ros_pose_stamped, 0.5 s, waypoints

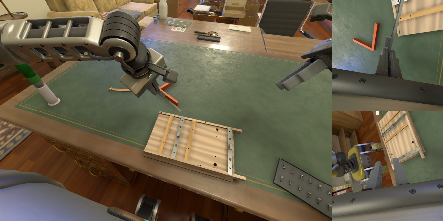R 440 -171 254, -41 60 -69, 81 -11 -58, 24. L 419 154 168, 42 -8 -91, -80 44 -41, 3. Base. Head 17 50. Camera 114 23 460, 61 19 -77, 29 -96 0
right_pose: {position: {x: 0.4396, y: -0.1712, z: 0.2540}, orientation: {x: -0.745, y: -0.537, z: -0.010, w: 0.395}}
right_gripper: {position: 0.0239}
left_pose: {position: {x: 0.4191, y: 0.1538, z: 0.1679}, orientation: {x: -0.508, y: 0.834, z: -0.147, w: 0.161}}
left_gripper: {position: 0.0028}
base: {forward: 0.0000, left: 0.0000, turn_left: 0.000}
head: {pan: 0.298, tilt: 0.872}

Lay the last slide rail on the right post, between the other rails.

right_pose: {position: {x: 0.4536, y: -0.1231, z: 0.2532}, orientation: {x: -0.791, y: -0.375, z: -0.017, w: 0.484}}
left_pose: {position: {x: 0.4364, y: 0.0650, z: 0.1973}, orientation: {x: -0.317, y: 0.907, z: -0.188, w: 0.206}}
left_gripper: {position: 0.0000}
base: {forward: -0.0001, left: 0.0000, turn_left: 0.000}
head: {pan: 0.296, tilt: 0.872}
